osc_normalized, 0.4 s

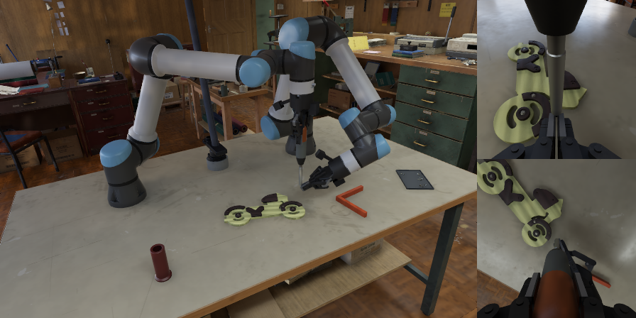R 449 148 1027, 0 0 -100, -57 82 0, 35. L 461 170 837, -42 -74 -53, -87 50 0, 2. Camera 1285 -443 1445, -83 35 -44, 42 90 -7

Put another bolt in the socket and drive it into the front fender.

[0.000, 0.000, 0.000, 0.000, 0.000, 0.000, 0.97, -0.001, -0.001, -0.004, 0.000, 0.000, 0.000, 0.61]
